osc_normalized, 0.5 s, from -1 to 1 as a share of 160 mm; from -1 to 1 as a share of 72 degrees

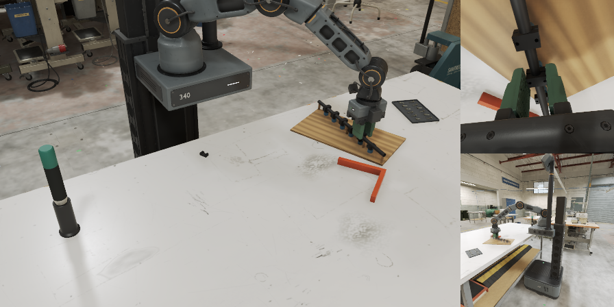R 526 363 51, 0 1 -100, 14 99 1, 23. Base. Camera 1289 -524 732, -72 41 -57, 50 87 -1

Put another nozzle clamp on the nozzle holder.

[-0.001, 0.001, -0.003, 0.000, 0.000, 0.000, 0.28, 0.000, 0.000, 0.000]
